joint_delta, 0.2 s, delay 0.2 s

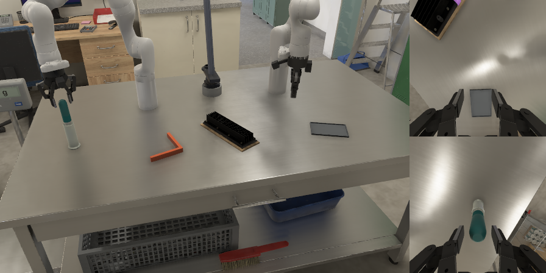R joints -37 22 17 99 -7 61 78, 338 -649 211, 0 1 -100, 37 -93 -1, 50. L joints -22 25 -49 110 23 55 77, 421 237 181, 0 0 -100, -91 43 0, 50. Camera 1579 -364 778, -82 17 -54, 21 98 -2

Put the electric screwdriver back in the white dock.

R506472503446513581486500
